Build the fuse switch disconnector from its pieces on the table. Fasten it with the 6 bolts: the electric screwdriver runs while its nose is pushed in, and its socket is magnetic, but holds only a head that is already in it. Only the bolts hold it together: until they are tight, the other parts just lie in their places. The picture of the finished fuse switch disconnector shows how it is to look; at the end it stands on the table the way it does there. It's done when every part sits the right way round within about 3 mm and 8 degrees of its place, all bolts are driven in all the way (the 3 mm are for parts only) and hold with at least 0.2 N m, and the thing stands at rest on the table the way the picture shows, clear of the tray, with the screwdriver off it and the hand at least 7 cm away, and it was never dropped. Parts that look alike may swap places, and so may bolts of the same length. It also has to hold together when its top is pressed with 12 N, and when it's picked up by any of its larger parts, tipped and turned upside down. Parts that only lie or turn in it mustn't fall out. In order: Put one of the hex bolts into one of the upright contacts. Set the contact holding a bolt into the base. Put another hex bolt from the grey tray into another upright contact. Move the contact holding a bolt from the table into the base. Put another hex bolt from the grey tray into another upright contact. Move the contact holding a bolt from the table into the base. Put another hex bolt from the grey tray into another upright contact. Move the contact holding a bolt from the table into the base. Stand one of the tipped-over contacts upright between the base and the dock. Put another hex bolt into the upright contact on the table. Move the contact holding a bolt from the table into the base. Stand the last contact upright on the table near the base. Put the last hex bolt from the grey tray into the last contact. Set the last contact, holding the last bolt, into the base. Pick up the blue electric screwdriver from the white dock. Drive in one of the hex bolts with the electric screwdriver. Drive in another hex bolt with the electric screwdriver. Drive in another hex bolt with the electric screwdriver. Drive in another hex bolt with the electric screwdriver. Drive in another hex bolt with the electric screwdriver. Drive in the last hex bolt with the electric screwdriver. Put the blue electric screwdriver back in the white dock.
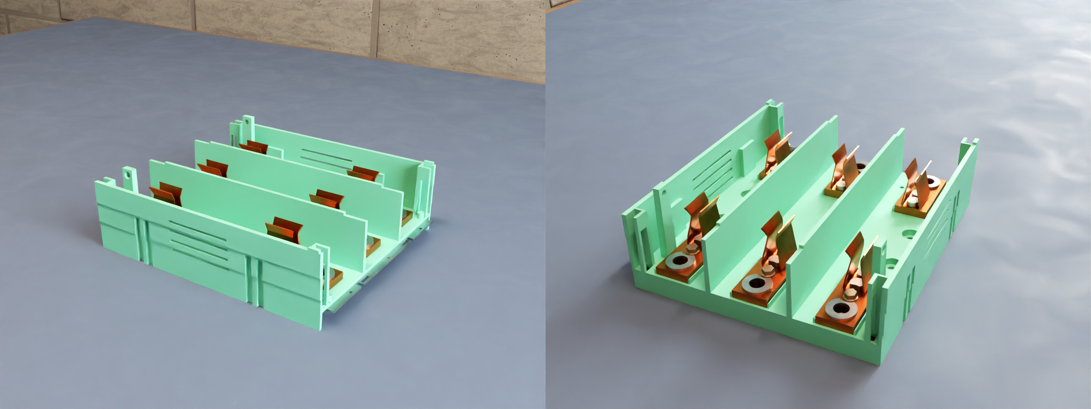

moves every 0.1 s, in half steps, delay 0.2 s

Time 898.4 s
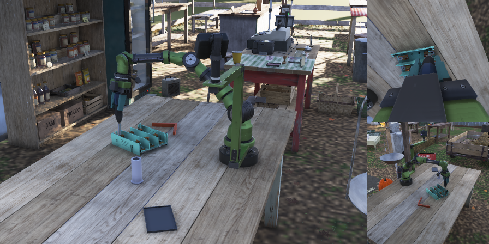C519 R426649722484597483427500568037e512593717

hold
hold
R500510500
hold
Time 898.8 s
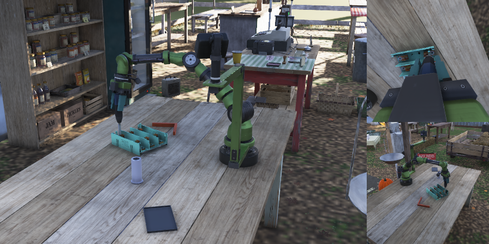C519 R426650722484597483427500568037e512593717

hold
hold
hold
hold
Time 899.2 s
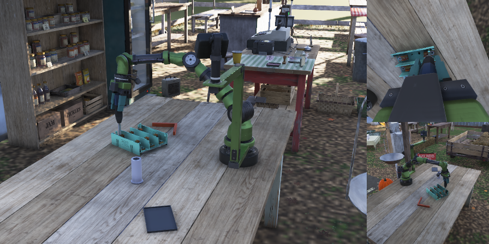C519 R426651722484597483427500568037e512593717

hold
hold
R500508500
hold
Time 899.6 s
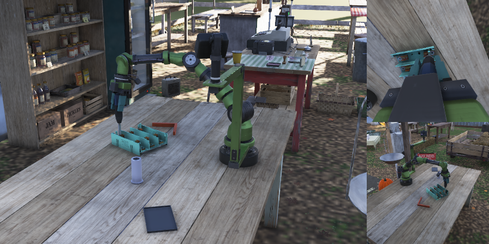C519 R426651722484597483427500568037e512593717

hold
hold
hold
hold
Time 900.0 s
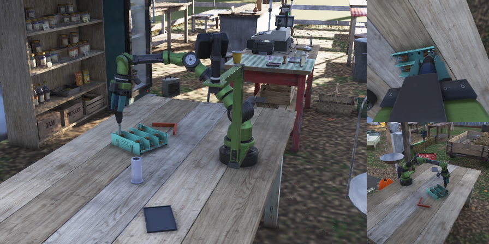C519 R426651722484597483427500568037e512593717

hold
hold
hold
hold
